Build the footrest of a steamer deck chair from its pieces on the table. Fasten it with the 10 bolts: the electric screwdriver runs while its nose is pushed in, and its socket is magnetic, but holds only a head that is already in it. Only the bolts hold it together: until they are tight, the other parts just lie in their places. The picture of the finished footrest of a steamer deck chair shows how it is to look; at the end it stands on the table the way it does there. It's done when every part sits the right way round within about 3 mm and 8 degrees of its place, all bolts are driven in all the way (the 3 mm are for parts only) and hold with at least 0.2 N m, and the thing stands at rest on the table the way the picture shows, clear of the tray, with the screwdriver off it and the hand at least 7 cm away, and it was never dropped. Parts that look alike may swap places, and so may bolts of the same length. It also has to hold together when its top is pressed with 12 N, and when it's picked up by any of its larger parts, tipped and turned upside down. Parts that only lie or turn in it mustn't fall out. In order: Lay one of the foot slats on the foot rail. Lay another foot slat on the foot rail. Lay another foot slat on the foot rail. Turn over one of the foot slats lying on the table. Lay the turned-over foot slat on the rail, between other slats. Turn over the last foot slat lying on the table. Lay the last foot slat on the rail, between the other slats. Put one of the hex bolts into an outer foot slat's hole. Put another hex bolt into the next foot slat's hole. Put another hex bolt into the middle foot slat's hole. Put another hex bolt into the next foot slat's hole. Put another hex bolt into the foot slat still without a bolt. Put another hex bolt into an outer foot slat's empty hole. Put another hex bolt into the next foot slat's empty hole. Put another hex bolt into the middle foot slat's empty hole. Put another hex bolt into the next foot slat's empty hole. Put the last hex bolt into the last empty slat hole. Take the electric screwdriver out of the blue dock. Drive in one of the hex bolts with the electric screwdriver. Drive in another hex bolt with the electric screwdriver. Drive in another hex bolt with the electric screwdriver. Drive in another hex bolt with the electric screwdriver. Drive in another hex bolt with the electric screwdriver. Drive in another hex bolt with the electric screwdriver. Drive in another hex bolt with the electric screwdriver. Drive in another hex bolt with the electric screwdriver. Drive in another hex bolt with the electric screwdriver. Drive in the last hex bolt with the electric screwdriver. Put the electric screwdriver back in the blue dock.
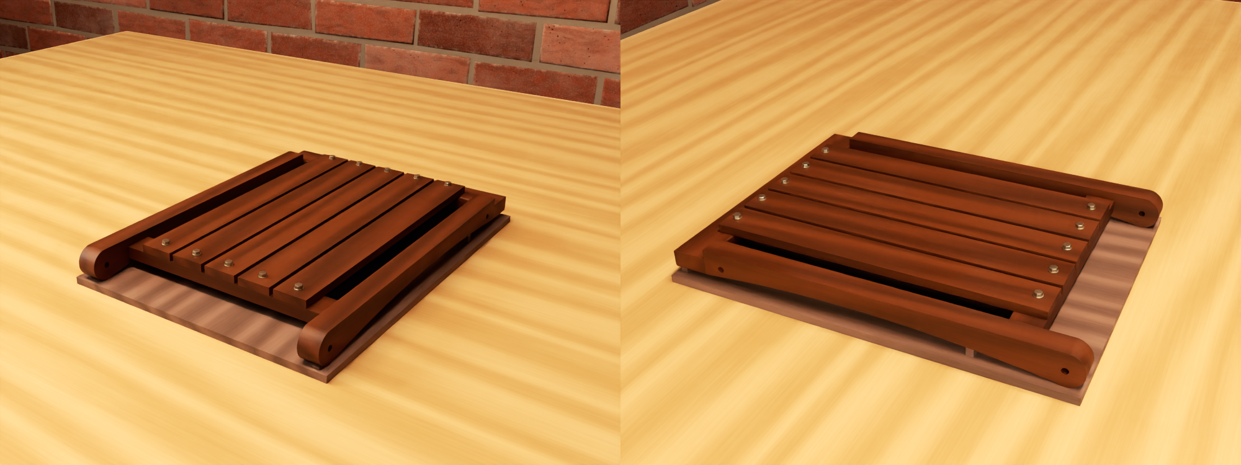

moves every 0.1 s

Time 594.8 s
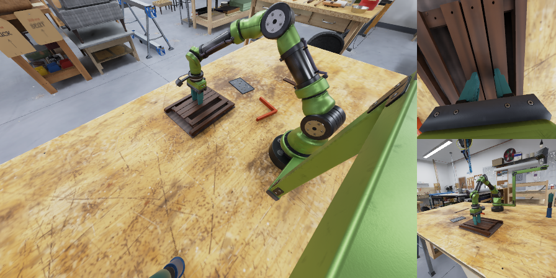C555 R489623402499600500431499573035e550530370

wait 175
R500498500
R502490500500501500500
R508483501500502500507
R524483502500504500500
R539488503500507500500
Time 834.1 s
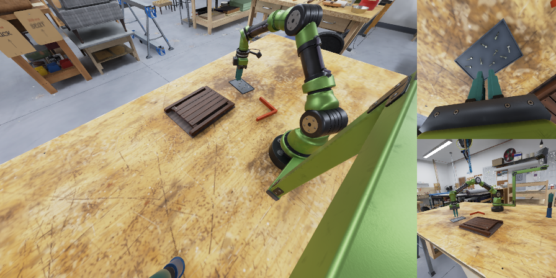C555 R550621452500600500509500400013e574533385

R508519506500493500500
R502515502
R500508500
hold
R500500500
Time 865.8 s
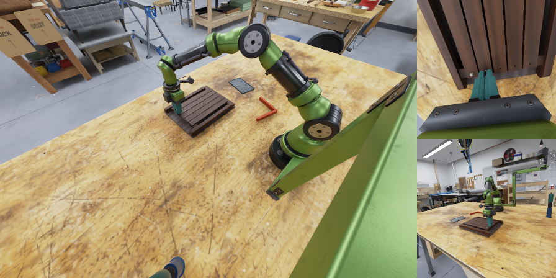C555 R465622380500600500568500427005e534536358

hold
hold
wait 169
R500500500500500500514
R500500500500500500507
hold
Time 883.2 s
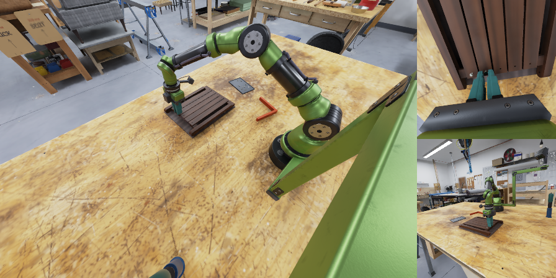C555 R465622380500600500568500427018e534536358

hold
hold
hold
R500499500
R502493502
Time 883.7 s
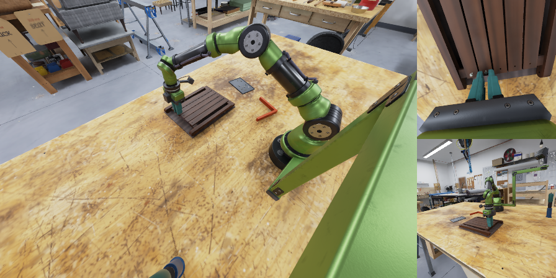C555 R465622380500600500568500427012e534536358

R506485505
R518484513
R530488521500499500500
R539494528500498500500
R543499532500497500500
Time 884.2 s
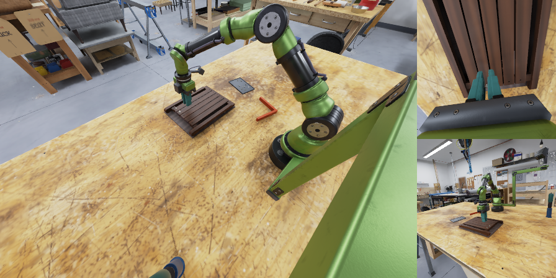C555 R479616390500600500570500429012e543528361

R546501533500496500500
R547502532500496500500
R546502532500497500500
R545503532500497499500
R545503532500496499500
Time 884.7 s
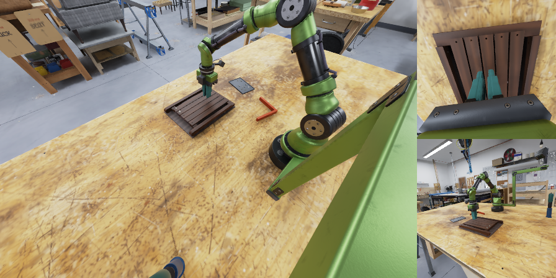C555 R504617407500600500575500433012e557522367

R545502532500496500500
R545500533500496500500
R546500534500496499500
R546500533500496499500
R546501532500496500500
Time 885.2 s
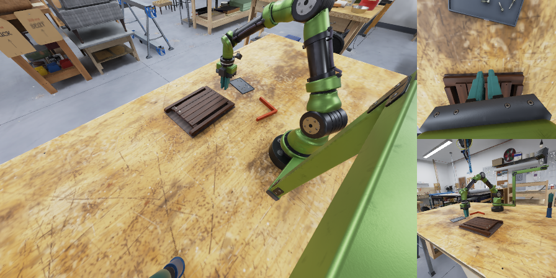C555 R528617425500600499579499439012e570521372

R546502533501496500500
R546502533501497500500
R546502533500497500500
R545503533500497500500
R542506530500497500500
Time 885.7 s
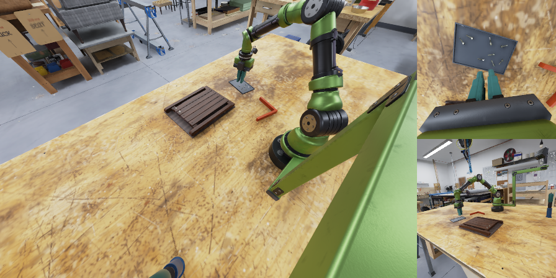C555 R553619442500600500583500444012e581524379

R537509526
R527514518501498499500
R518519512
R509518506
R502514502500500500500
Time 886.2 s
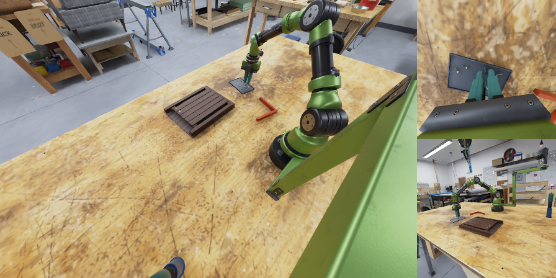C555 R564626449501600500584500446012e586531385

R499508500
R499503500
hold
hold
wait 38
R499501500500502500500
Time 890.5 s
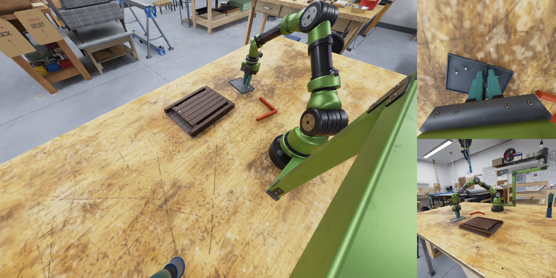C555 R564628449501600500584499446012e586532385

R499501500500504500500
R499502500
R499504500500502500500
R500505500
R500505500
